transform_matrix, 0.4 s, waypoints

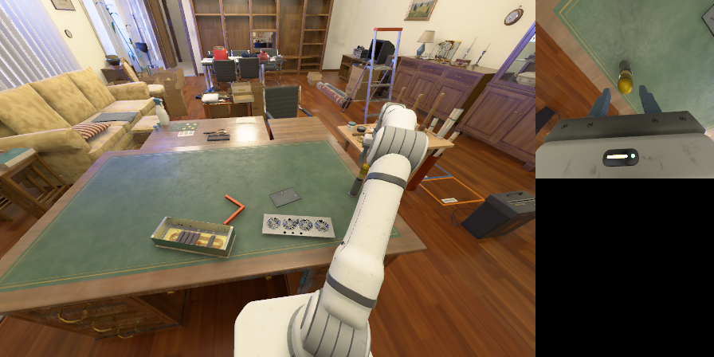R 613 -404 224, 0 0 -100, 47 88 1, 52. Base. Camera 7 140 709, 74 -9 -66, -12 -99 0
matrix: -0.883 0.469 0.004 0.613 0.469 0.883 0.005 -0.404 -0.001 0.006 -1.000 0.224; gripper: 0.052
base: 0.000 0.000 0.000

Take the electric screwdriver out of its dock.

matrix: -0.884 0.468 0.004 0.615 0.468 0.884 0.005 -0.405 -0.002 0.006 -1.000 0.137
